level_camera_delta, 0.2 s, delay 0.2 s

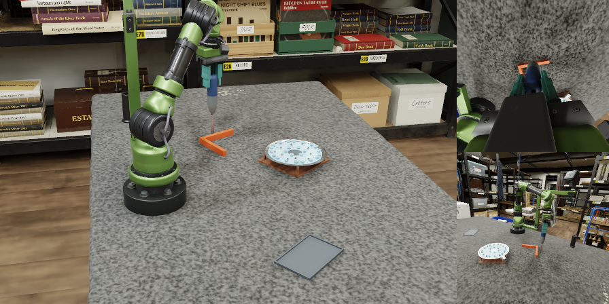R -49 583 1771, -2 100 0, 80 2 60, 34. Camera 1534, 0 43 90, 100 -1 0

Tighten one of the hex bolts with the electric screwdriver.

R503504500500500498466
